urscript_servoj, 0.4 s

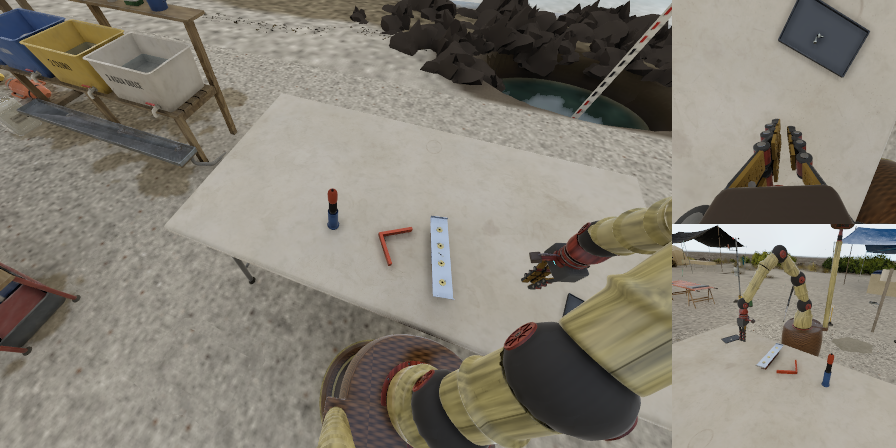R joints 43 21 13 112 -7 31 49, 405 -368 79, -1 -8 -100, -100 -7 1, 10. Torso joints 135. Base. Camera 44 198 852, 52 9 -85, 16 -99 0
servoj([0.7422, 0.3663, 0.2299, 1.9493, -0.1269, 0.5462, 0.8630])
rq_move(236)
set_torso([0.135])
set_base([0.000, 0.000, 0.0000])

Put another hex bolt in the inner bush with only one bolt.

servoj([0.8140, 0.3969, 0.2309, 1.9032, -0.0967, 0.5612, 1.0642])
